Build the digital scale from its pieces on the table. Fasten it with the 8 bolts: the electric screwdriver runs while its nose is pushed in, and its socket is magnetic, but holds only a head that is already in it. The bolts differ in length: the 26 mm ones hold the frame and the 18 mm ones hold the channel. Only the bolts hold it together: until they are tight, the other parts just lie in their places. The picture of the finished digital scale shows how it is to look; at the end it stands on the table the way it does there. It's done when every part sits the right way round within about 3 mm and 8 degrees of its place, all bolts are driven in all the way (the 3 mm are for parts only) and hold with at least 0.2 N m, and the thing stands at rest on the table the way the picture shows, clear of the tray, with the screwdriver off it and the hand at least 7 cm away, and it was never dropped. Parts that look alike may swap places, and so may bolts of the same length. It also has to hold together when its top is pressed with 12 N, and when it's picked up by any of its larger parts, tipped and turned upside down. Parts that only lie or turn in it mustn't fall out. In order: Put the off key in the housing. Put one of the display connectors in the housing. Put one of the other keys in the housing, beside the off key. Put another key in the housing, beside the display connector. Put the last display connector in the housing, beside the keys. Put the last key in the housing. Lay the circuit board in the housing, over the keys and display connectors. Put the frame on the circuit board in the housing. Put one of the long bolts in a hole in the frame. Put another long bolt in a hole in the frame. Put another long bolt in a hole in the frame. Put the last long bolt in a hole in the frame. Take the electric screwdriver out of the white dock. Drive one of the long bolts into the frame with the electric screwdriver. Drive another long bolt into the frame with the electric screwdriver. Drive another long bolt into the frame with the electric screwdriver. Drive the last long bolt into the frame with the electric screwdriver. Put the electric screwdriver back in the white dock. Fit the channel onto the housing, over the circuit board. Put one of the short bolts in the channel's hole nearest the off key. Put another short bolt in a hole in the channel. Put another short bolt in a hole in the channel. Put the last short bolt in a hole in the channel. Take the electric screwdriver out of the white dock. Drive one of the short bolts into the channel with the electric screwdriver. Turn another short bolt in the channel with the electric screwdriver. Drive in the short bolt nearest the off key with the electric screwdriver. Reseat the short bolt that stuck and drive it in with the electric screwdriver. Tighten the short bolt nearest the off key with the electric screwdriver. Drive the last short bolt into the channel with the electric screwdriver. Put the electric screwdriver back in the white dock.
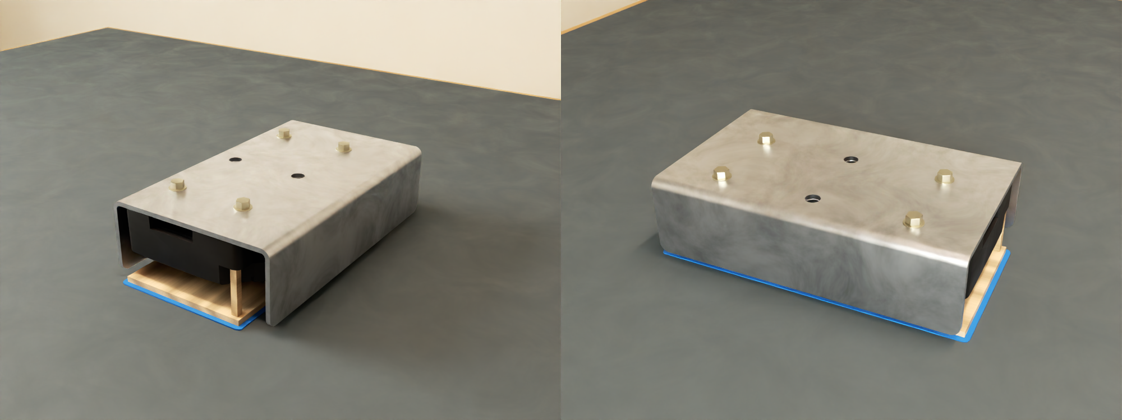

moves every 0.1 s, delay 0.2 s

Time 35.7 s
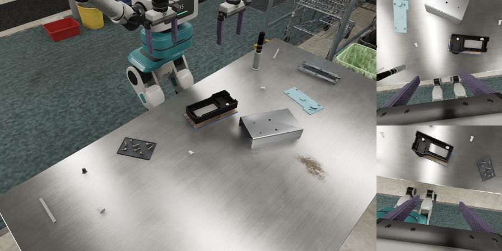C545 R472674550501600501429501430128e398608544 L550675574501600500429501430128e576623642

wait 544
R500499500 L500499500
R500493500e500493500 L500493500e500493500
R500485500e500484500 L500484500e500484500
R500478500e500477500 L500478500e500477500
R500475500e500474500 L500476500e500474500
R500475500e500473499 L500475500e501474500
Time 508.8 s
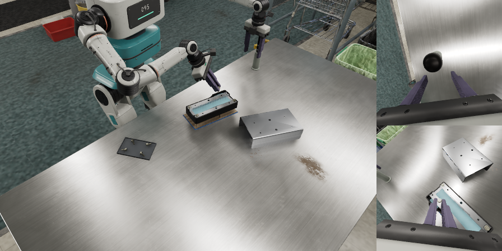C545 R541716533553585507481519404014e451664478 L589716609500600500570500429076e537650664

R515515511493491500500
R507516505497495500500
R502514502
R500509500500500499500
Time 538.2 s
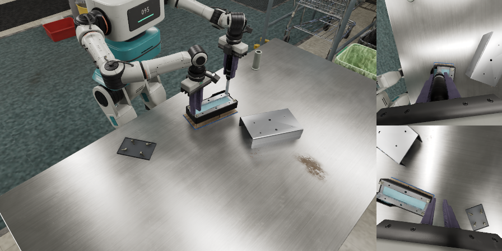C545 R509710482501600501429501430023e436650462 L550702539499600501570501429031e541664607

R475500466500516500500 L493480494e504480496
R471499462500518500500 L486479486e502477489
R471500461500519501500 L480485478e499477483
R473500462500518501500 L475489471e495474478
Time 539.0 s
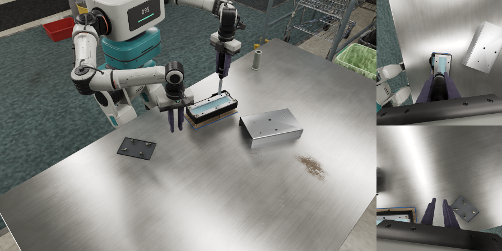C545 R488710451501600501404501472023e412650453 L536693523499600502570502429031e539644593

R487501484499508500500 L468496464e476491465
R492502491500504501500 L470496466
L474494469
L479497477
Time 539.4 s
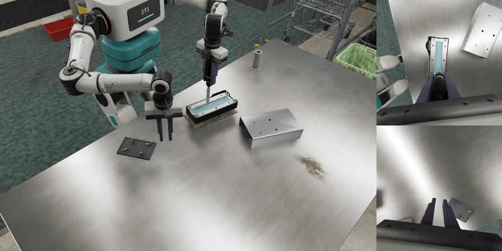C545 R480711442501600500401501488023e406651453 L522691507499600502570502429031e529639577

R500500500499500500500 L486499485
L492499491
hold
L499499499
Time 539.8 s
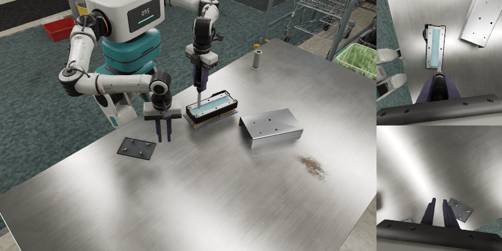C545 R480710441501600500401501488023e406650453 L513691498499600501570501429031e522638570

hold
hold
hold
hold
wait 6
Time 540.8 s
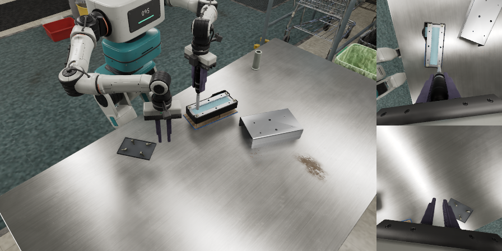C545 R480710441501600500401501488023e406650453 L513691497499600501570501428031e521638570

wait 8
L500502501
L499511501
L499517501
L500517500
L501513500
L500509500
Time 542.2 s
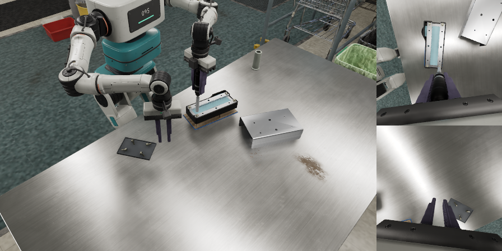C545 R480710441501600500401501488023e406650453 L513696497499600501570501428031e522641571

L500506500
L500505500
L500507500
L500507500
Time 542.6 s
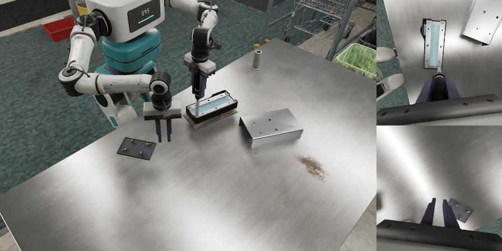C545 R480710441501600500401501488023e406650453 L513699497499600501570501428031e523643571

L500506500
L500503500
L500504500
L500505500
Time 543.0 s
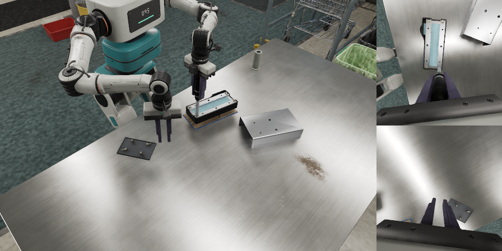C545 R480710441501600500401501488023e406650453 L513701497499600501570501428031e522644571

L499505501
L499505501
hold
L500505500
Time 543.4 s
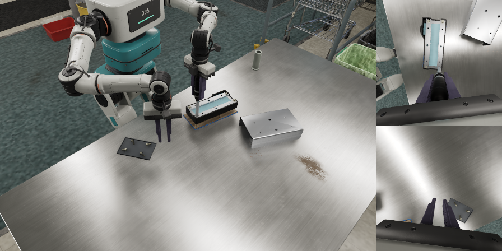C545 R480710441501600500401501488023e406650453 L512701497500600501570500428031e523644571

L500506500
hold
hold
L500505500
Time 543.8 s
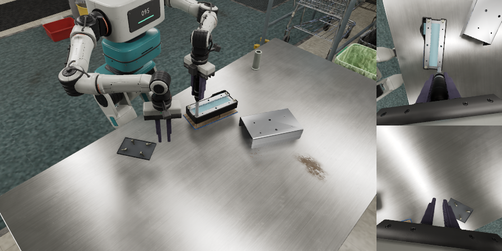C545 R480710441501600500401501488023e406650453 L512701497500600501570501428031e523644571

hold
L500506500
hold
hold
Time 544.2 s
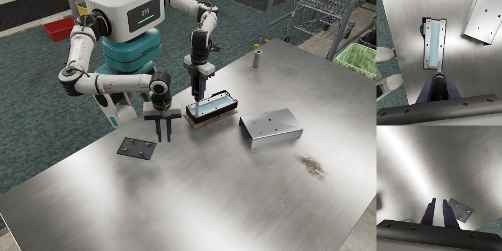C545 R480710441501600500401501488023e406650453 L512702497500600501570501428031e523644571

L500506500
hold
hold
L500506500
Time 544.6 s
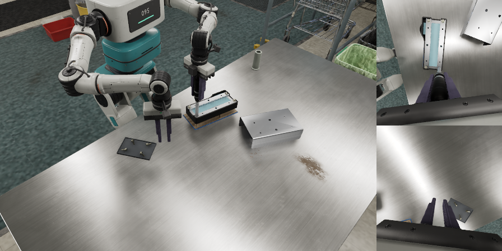C545 R480710441501600500401501488023e406650453 L512702497500600501570501428031e523644571

hold
L500506500
hold
L500506501
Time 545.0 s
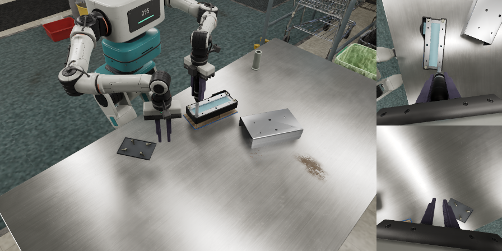C545 R480710441501600500401501488023e406650453 L512702497500600501570501428031e523645571

hold
L500506500
hold
hold
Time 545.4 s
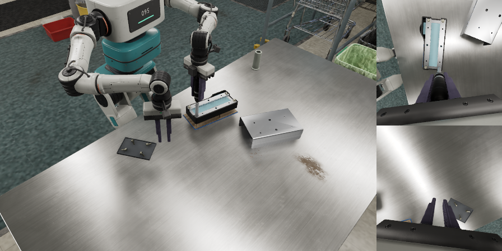C545 R480710441501600500401501488023e406650453 L512703497500600501570501428031e523645571

hold
hold
hold
hold
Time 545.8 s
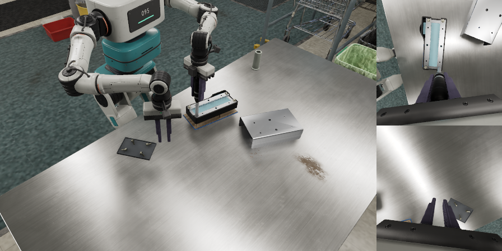C545 R480710441501600500401501488023e406650453 L512703497500600501570501428031e523645571

L500504500500500500500
hold
hold
hold
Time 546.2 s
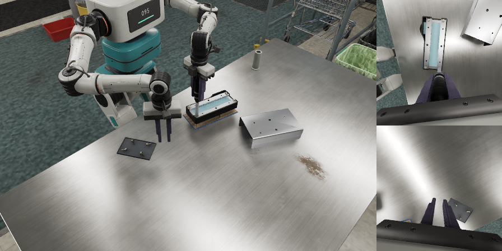C545 R480710441501600500401501488023e406650453 L512703497500600501570501429031e523645571

hold
hold
hold
Le460579484
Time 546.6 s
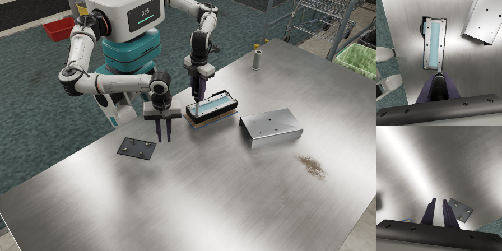C545 R480710441501600500401501488023e406650453 L512703497500600501570501429031e523645571

hold
L502507502
L504508503
hold
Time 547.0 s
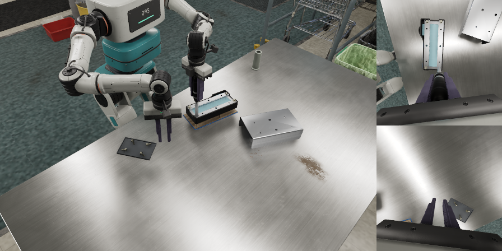C545 R480710441501600500401501488023e406650453 L512702497503600502569500427031e513663566

hold
hold
hold
hold
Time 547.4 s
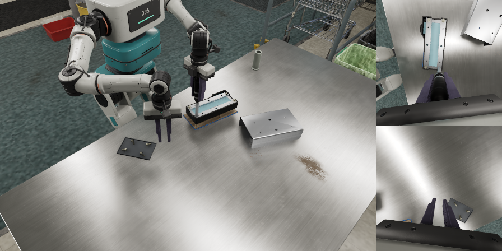C545 R480710441501600500401501488023e406650453 L512703497500600501570500429031e513664567

hold
hold
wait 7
L500503500
L500501500e503497501
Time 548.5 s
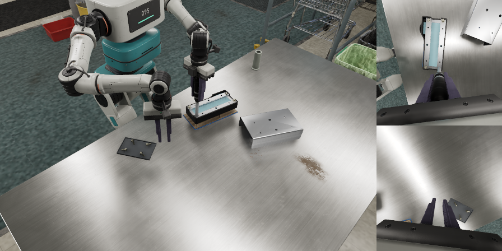C545 R480710441501600500401501488023e406650453 L512703497500600500570500429031e513664567

L500498500
L500493501e505493501
L498488505500503500500e508490503
L495481509500507500500e511485505
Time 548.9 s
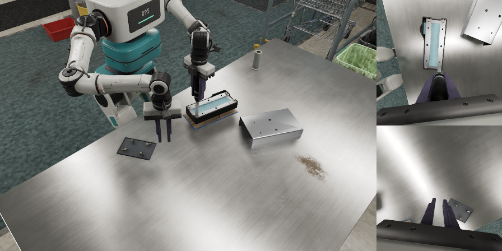C545 R480710441501600500401501488023e406651453 L512702497500600501570501429031e514662567

L491479514501513500500e516483508
L488482518501517500500e520485512
Re500499500 L487486522501519500500e519488514
L486489523501520501500e516491514
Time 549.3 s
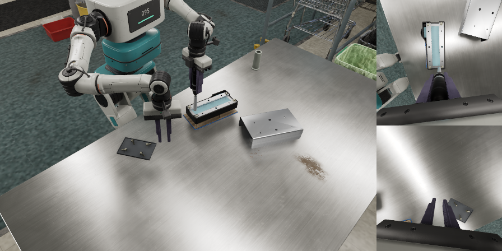C545 R480711441501600500401501488023e406651453 L509694503501600501556500417031e521656571

L489493519500517501500
L494496512500511501500e507496508
Re500498500 L497497506501506501500
hold
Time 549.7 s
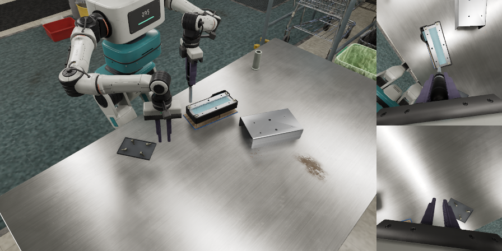C545 R480710441501600500401501488023e406650453 L505691511500600500535500406031e527654576

hold
hold
hold
hold
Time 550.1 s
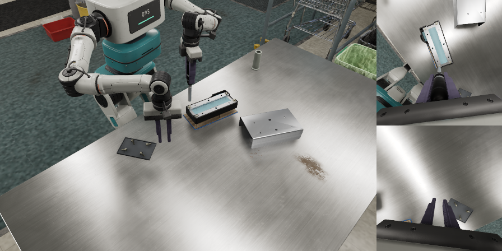C545 R480710441501600500401501488023e406650453 L504691511500600501533501406031e526654576

hold
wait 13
L500504500
L500512500
L500517500
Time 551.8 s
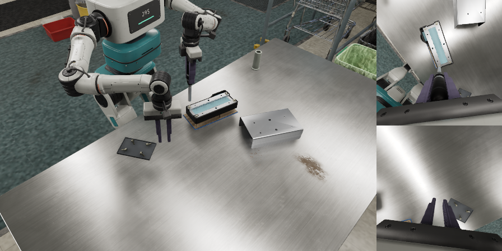C545 R480710441501600500401501488023e406650453 L504691511500600501533501406031e526655576

L500517500
L500512501
L500508501
L500506500
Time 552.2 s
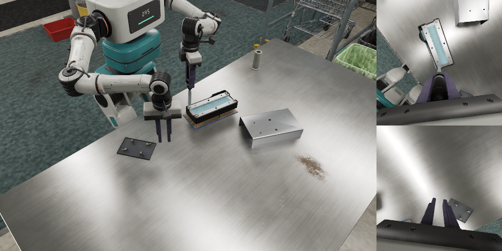C545 R480710441501600500401501488023e406650453 L504698511500600501533501406031e527659577

L500506500
L500507500
L500507501
hold
